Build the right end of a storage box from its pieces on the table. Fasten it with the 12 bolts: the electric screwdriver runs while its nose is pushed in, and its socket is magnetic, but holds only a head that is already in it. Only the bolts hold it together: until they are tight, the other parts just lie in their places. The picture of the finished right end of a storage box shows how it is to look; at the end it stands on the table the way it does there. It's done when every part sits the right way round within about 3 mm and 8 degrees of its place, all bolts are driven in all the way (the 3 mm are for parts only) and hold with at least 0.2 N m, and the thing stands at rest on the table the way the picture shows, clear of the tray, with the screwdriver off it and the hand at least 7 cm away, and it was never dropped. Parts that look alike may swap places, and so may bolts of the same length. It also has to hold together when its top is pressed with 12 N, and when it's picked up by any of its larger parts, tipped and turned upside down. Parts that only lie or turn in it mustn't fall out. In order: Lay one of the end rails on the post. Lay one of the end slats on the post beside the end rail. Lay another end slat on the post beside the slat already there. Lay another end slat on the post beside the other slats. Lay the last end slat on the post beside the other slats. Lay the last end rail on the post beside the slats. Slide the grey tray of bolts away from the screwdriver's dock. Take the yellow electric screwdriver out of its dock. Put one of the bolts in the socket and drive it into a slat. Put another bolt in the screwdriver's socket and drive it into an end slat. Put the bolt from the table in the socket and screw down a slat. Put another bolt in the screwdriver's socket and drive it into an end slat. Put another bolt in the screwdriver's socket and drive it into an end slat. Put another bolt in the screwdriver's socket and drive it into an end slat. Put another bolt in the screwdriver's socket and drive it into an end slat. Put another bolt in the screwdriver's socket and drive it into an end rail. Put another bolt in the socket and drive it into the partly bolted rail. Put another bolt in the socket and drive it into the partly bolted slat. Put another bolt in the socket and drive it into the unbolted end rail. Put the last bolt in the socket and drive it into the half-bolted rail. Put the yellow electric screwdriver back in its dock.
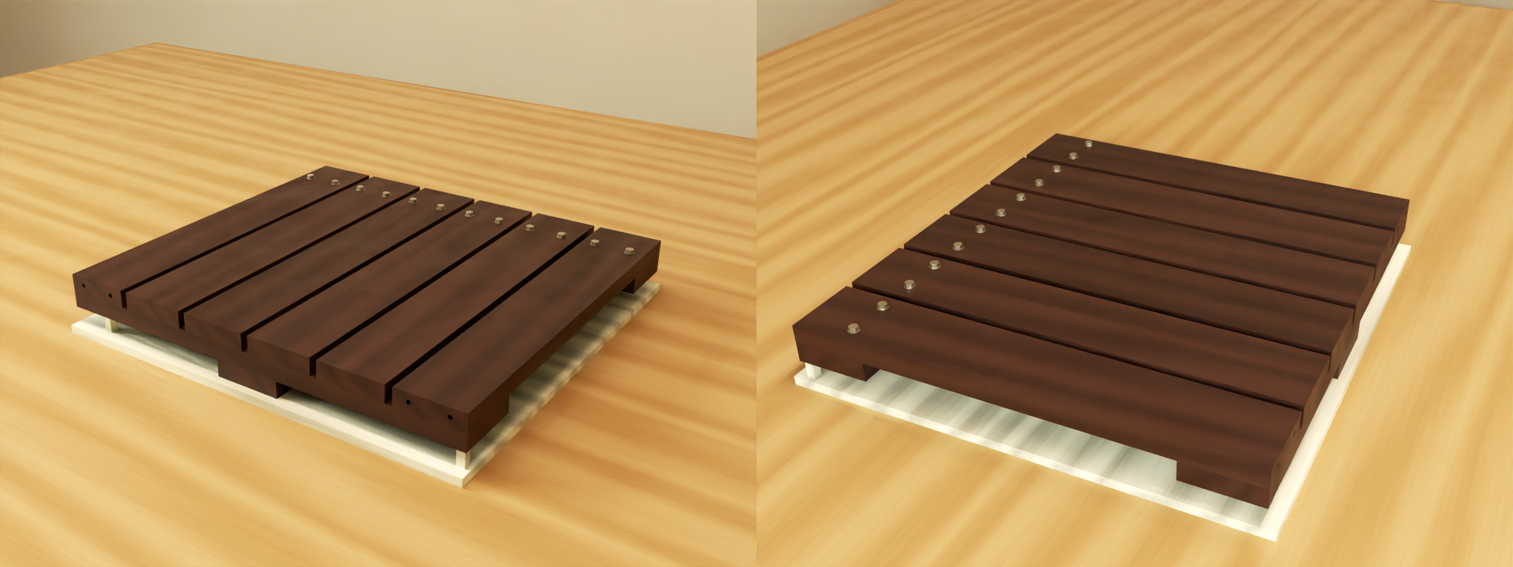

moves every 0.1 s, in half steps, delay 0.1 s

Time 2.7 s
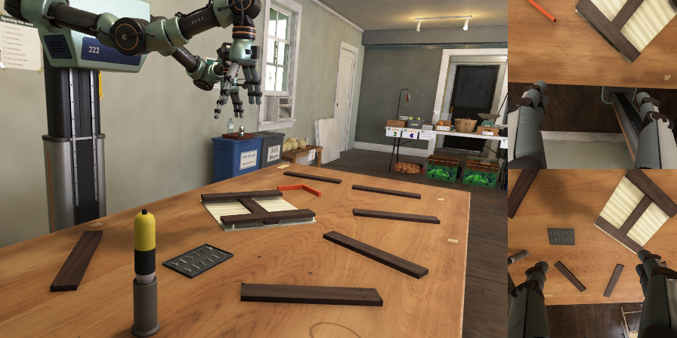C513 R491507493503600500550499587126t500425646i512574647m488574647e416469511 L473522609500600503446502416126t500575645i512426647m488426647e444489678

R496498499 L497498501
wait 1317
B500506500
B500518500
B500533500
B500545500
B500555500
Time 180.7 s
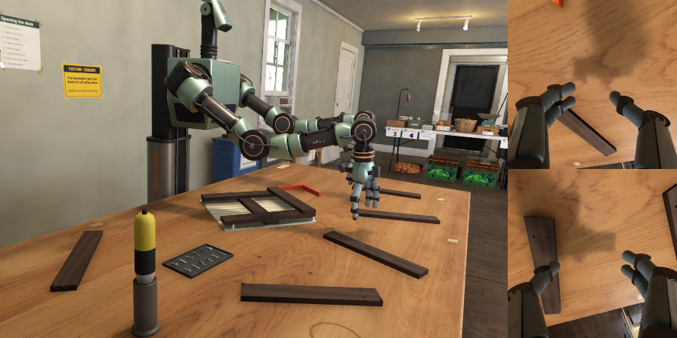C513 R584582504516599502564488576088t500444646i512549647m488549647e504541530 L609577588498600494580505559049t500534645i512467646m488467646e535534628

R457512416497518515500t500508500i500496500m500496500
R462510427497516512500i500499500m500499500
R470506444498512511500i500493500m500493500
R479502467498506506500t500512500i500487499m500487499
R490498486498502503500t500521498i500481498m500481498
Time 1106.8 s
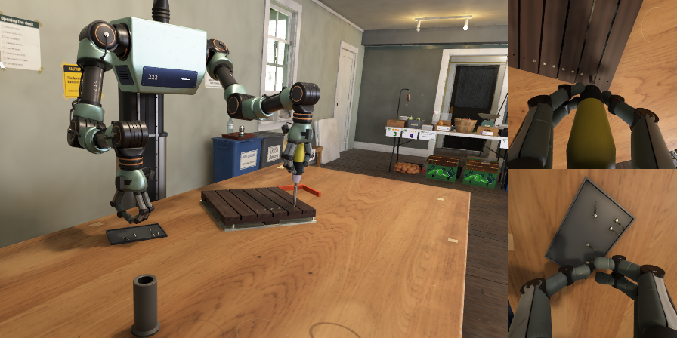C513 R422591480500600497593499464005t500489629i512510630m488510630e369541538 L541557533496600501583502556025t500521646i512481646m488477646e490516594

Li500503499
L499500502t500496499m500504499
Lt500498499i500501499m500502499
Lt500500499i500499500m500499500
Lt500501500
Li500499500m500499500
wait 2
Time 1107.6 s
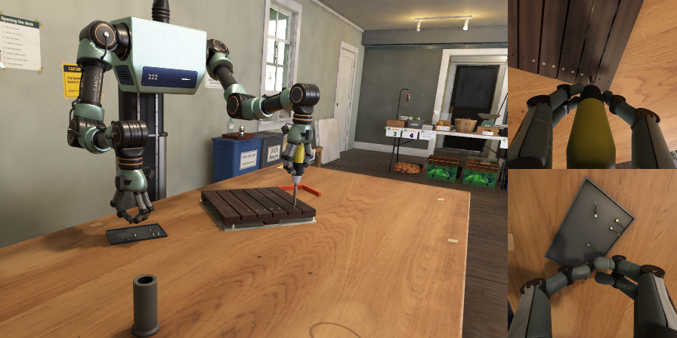C513 R421591480500600496593499464005t500489629i512510630m488510630e369541538 L541557533496600501583502556028t500523646i512479647m488476647e490516594

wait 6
Lt500502500i500498500m500498500
Li500497500m500497500
hold
Lt500502500i500497500m500501500
hold
L499498502496500499500i500499500
L501498498491500499500
hold
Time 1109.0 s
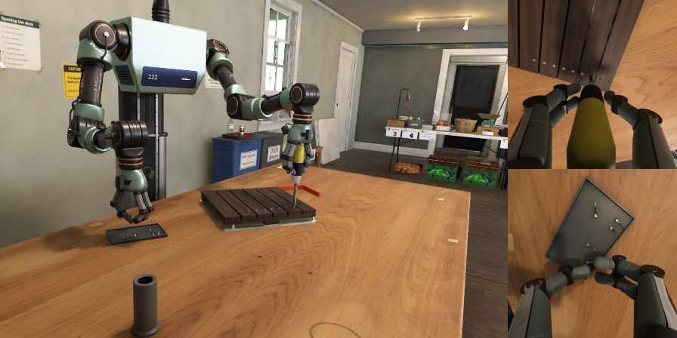C513 R421591480500600497593499464005t500489629i512510630m488510630e369541538 L541557533497600499583503556033t500526646i512476647m488475647e490516594

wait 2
Lt500496499i500502500m500502500
Lt500494499i500505500m500505500
hold
Lt500499500i500505500m500505500
Lt500498499i500502499m500501499
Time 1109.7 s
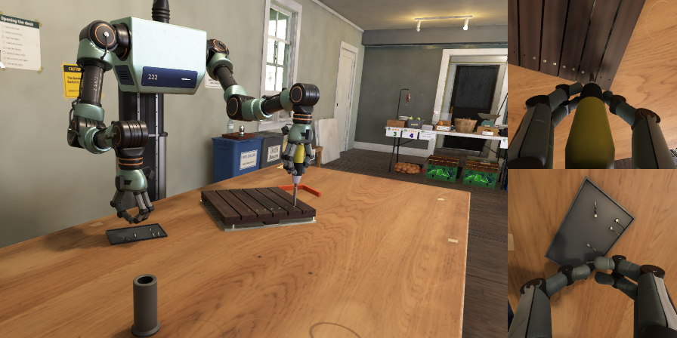C513 R421591480500600496593499464005t500489629i512510630m488510630e369541538 L541557532497600497583504556026t500523645i512479646m488479646e490517595

Lt500489496i500508497m500507497
Lt500480492i500513495m500513495
Lt500476490i500517494m500516494
Lt500478491m500516495
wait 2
L499498502
L499502502
L499508502
L499514502
L499514502
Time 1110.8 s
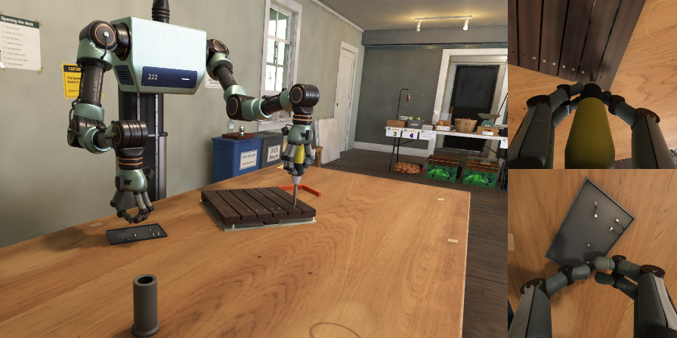C513 R421591480500600496593499464005t500489629i512510630m488510630e369541538 L541558532497600497583504556024t500521645i512480646m488480646e490517595

L498514503
L498514503
L498514503
L498516503
R502498501
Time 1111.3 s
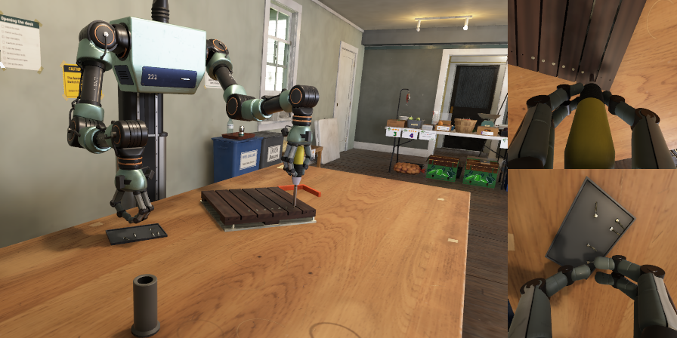C513 R421591480500600496593499464005t500489629i512510630m488510630e369541538 L541559532497600497583504556023t500521645i512480646m488480646e490517595

L499518504
hold
hold
L498518503
hold
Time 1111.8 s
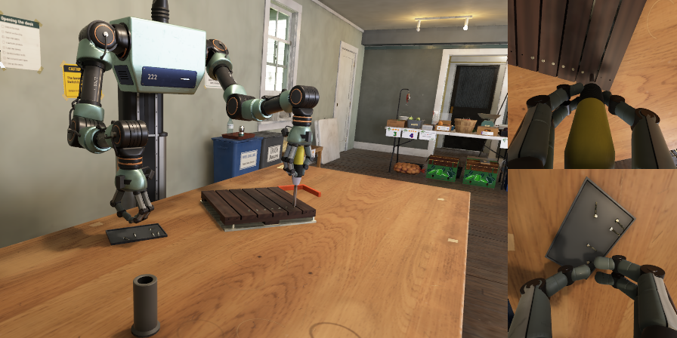C513 R421591480500600496593499464005t500489629i512510630m488510630e369541538 L542559532497600497583504556023t500521645i512480646m488480646e490517595

hold
hold
L499518504
hold
L498518503
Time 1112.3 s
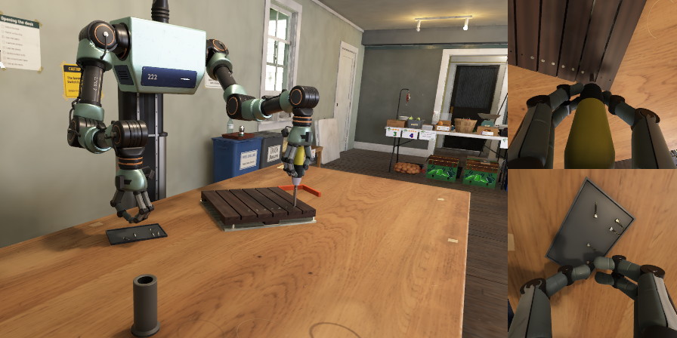C513 R421591480500600496593499464005t500489629i512510630m488510630e369541538 L542559532497600497583504556023t500521645i512480646m488480646e490517595

hold
L498518503
hold
hold
L498518506
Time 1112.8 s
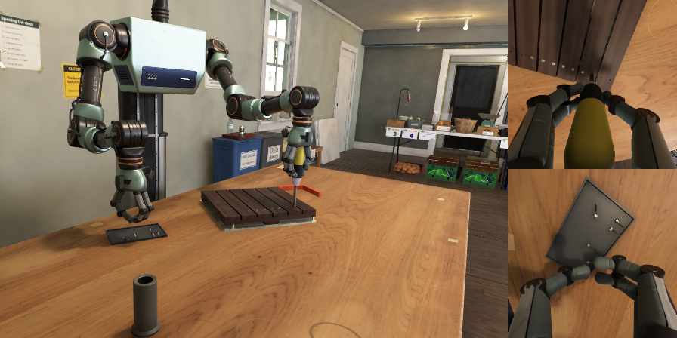C513 R421591480500600496593499464005t500489629i512510630m488510630e369541538 L542559532497600497582504556023t500521645i512480646m488480646e490517595

L498520506
hold
L498518503
hold
L498520503
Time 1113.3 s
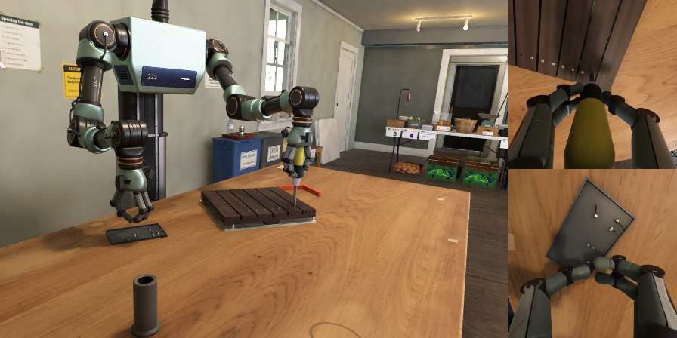C513 R421591480500600496593499464005t500489629i512510630m488510630e369541538 L542560532497600497582504556023t500521645i512480646m488480646e490517595

hold
hold
hold
hold
hold
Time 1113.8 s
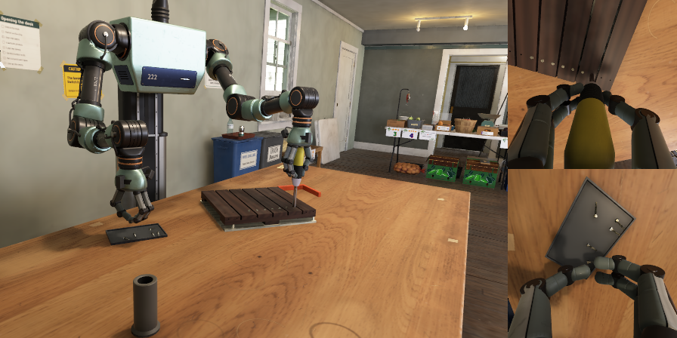C513 R421591480500600496593499464005t500489629i512510630m488510630e369541538 L542560532497600497582504556023t500521645i512480646m488480646e490517595

hold
hold
L499520504
hold
hold
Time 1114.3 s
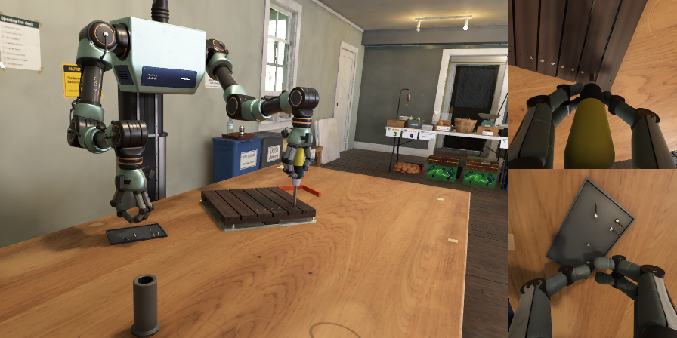C513 R421590480500600496593499464005t500489629i512510630m488510630e369541538 L542560532497600497582504556023t500521645i512480646m488480646e490517595

hold
hold
hold
hold
hold
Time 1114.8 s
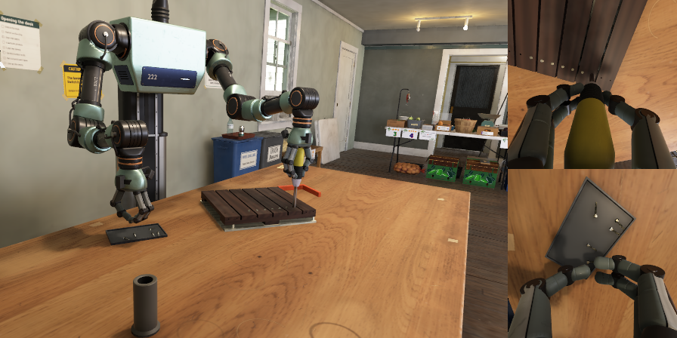C513 R421591480500600496593499464005t500489629i512510630m488510630e369541538 L542560532497600497583504556023t500521645i512480646m488480646e490517595

hold
hold
hold
hold
hold
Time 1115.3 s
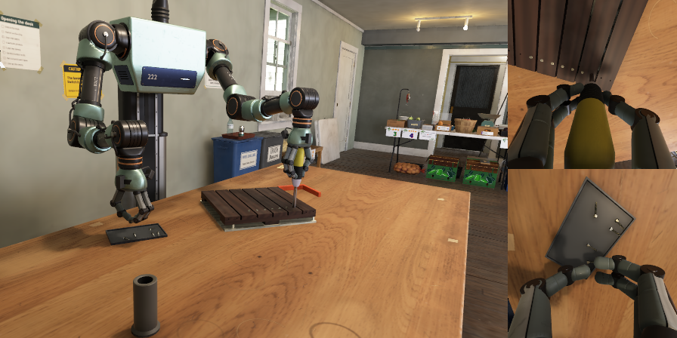C513 R421590480500600496593499464005t500489629i512510630m488510630e369541538 L542560532497600497582504557023t500521645i512480646m488480646e490517595

hold
hold
L498518503
hold
hold
hold
hold
L498520503
hold
hold
L499518504
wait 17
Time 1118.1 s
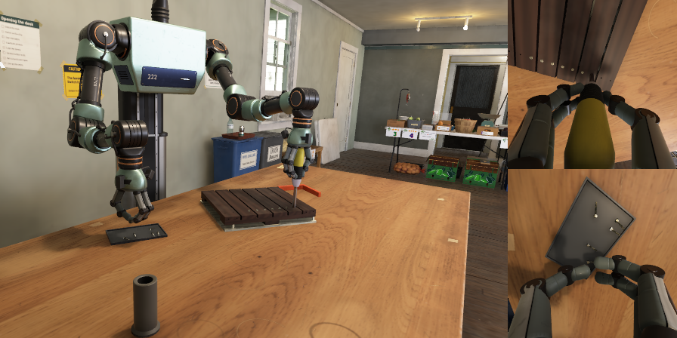C513 R421590480500600496593499464005t500489629i512510630m488510630e369541538 L542560532497600497583504556023t500521645i512480646m488480646e490517595

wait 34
R501508503499498497500 L497516505
R503524507496498492500 L497512505
R503538509495498489500 L498508503
R505542511495498489500 L498504503
R502536508497498491500 L498498503
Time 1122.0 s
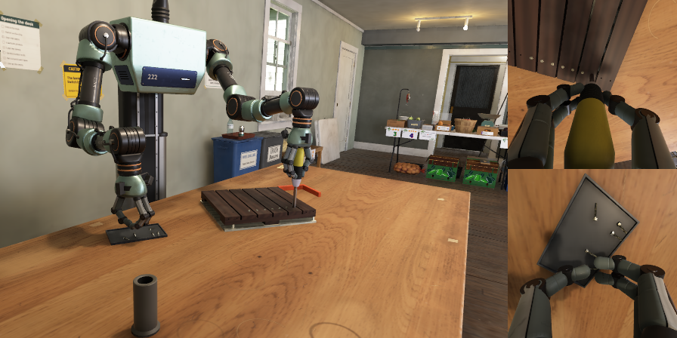C513 R422598482506600494594492466005t500489629i512510630m488510630e366543542 L542560532497600497583504556023t500521645i512480646m488480646e490517595

R499526504 L498494503
R499518502 L498494503
R502512501 L498494503
R501508503t500505500i500496500m500495500 L499484502
R499504502 L501470498m500516494
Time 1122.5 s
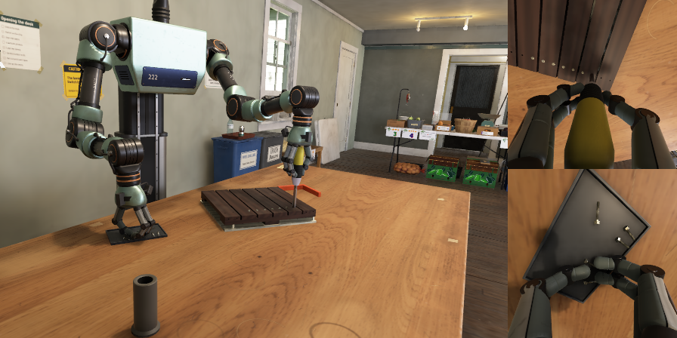C513 R423603482509599493594490466003t500489629i512510630m488510630e365543543 L541559532497600498583504556024t500521645i512480646m488480646e489517595

Ri500495500 L503458495498498499500
Rt500499501i500499500m500501500 L503460495
Rt500503498i500496498m500497498 L504470498
Rt500508495i500493496m500493496
Rt500511493i500491494m500490494
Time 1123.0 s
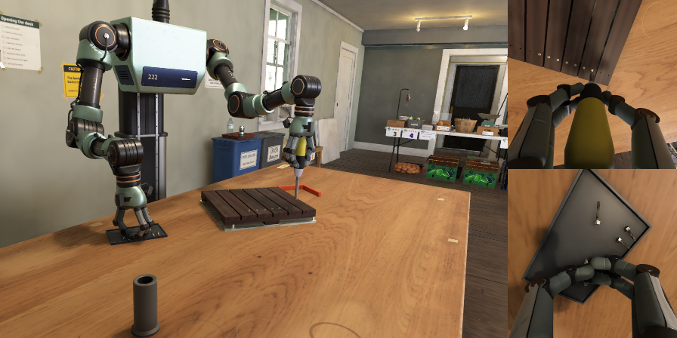C513 R422603482509599493594490466000t500495627i512505629m488505629e365543543 L543551531497600497582504557023t500521645i512480646m488480646e491514593

Rt500508495i500493496m500493496
Rt500506496i500495498m500496498
Rt500503499i500497500m500499500
R499496502t500501500i500499501m500501501
R497490501t500501500 L499496502
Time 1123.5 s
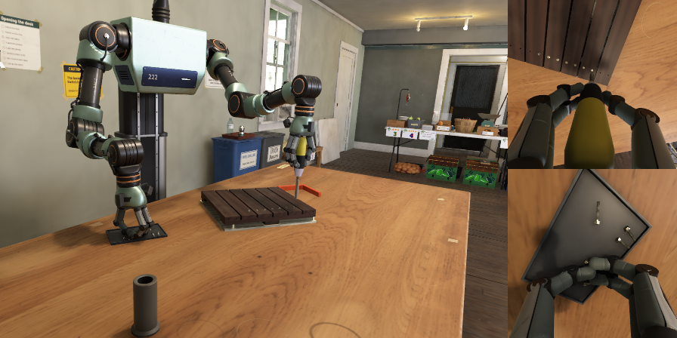C513 R422603482509599493594490466000t500496628i512504629m488503629e365543543 L543551531497600497582504557023t500521645i512480646m488480646e491514593

R497480501
R499470502i500498499m500498499
R501460503t500502499
R498454503t500503498m500497499
R498462503i500497499
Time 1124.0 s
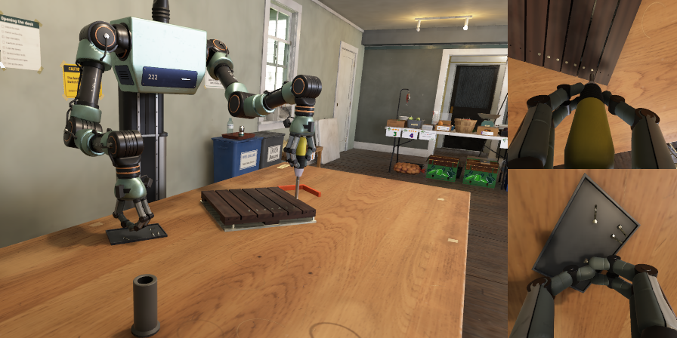C513 R422595482509599493594489466000t500495628i512504630m488504629e364542542 L543551531497600497582504557023t500521645i512480646m488480646e491514593

R498480503t500504498m500497499
R499494502t500504497i500496498m500497498
Rt500505497m500496498
hold
Ri500495498
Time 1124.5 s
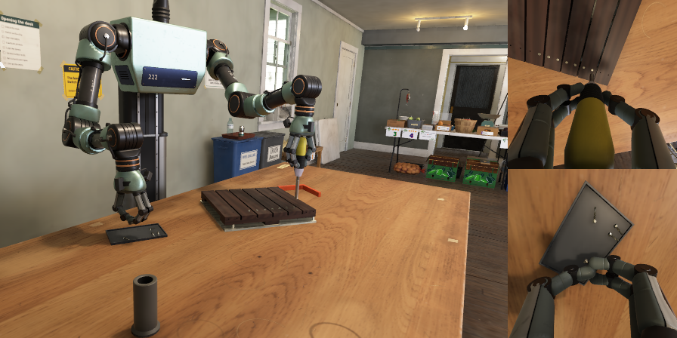C513 R422593482509599493594490466000t500496629i512504630m488503629e363542541 L543551531497600497582504557023t500521645i512480646m488480646e491514593

Rt500505497
hold
hold
hold
hold
Rt500506496m500496498
Ri500495497
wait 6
